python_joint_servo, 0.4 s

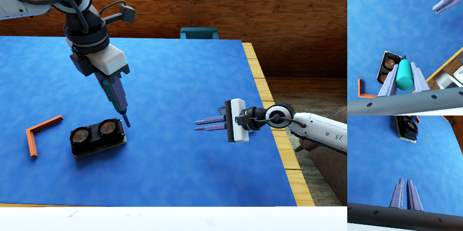R joints 43 55 -73 103 -88 31 -75, 455 -94 73, 26 72 -65, 92 2 39, 9. L joints 99 39 -93 108 -83 90 28, 429 151 254, 0 0 -100, -65 -76 0, 33. Torso joints 409. Base. Head 0 56. Camera 142 0 605, 56 0 -83, 0 -100 0
right.servo_j([0.743, 0.952, -1.279, 1.793, -1.535, 0.536, -1.304])
right.gripper.move(0.009)
left.servo_j([1.723, 0.686, -1.628, 1.887, -1.450, 1.566, 0.481])
left.gripper.move(0.033)
torso.move(0.409)
base.move(0.000, 0.000, 0.000)
head.move(-0.002, 0.977)

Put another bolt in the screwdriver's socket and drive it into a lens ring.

right.servo_j([0.951, 0.958, -1.349, 1.702, -1.694, 0.921, -1.605])
right.gripper.move(0.010)
left.servo_j([1.714, 0.955, -1.633, 1.975, -1.476, 1.591, 0.436])
left.gripper.move(0.000)
